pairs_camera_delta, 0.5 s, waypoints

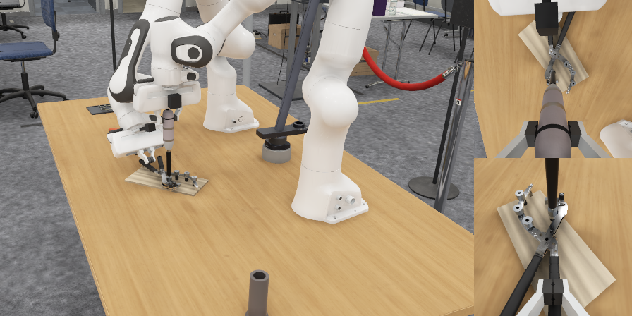R -278 4 1720, 43 87 -26, -80 22 -56, 1. L -199 -115 1562, -4 91 41, 83 -20 53, 33. Camera 1522, 4 -91 -41

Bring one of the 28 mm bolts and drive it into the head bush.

R: position x=+0 y=+0 z=+0 grip=+4 | L: position x=+0 y=+7 z=+3 rotation rx=+0.0 ry=+0.0 rz=+0.2 grip=-33
